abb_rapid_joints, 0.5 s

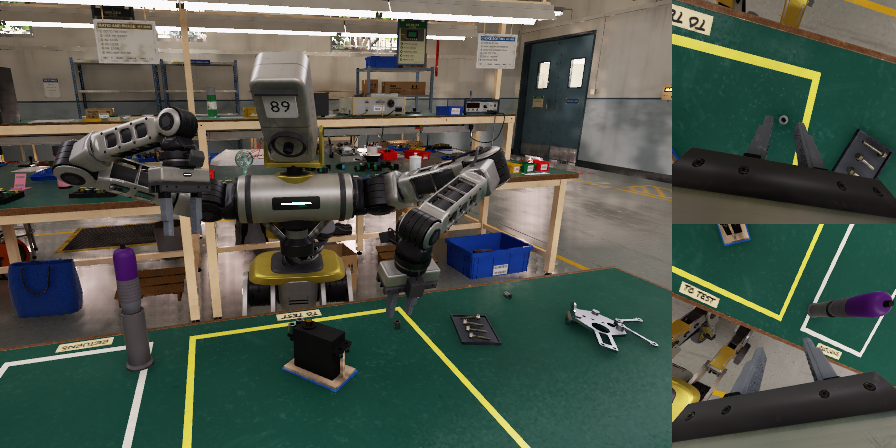R joints 142 64 -98 129 -61 100 18, 307 -231 982, 24 1 -97, 72 -67 18, 52. L joints 119 45 -124 105 -56 84 -122, 367 203 809, -33 -6 -94, -18 98 0, 30. Torso joints 228. Base. Camera 1174 -16 1234, -95 10 -28, 11 99 -1
T_ROB_R: MoveAbsJ [141.9,64.3,-98.3,128.8,-60.8,99.6,17.6], vmax, fine, tool0;
T_ROB_R: g_MoveTo 51.9;
T_ROB_L: MoveAbsJ [119.2,45.3,-123.8,105.4,-55.6,83.7,-121.7], vmax, fine, tool0;
T_ROB_L: g_MoveTo 30.3;
Set_torso [228.4];
Set_base [0.0,0.0,0.0];

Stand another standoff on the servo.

T_ROB_R: MoveAbsJ [142.2,64.1,-98.1,128.3,-60.5,99.9,17.5], vmax, fine, tool0;
T_ROB_L: MoveAbsJ [116.3,45.1,-125.0,105.9,-57.9,80.4,-121.7], vmax, fine, tool0;
Set_torso [225.4];
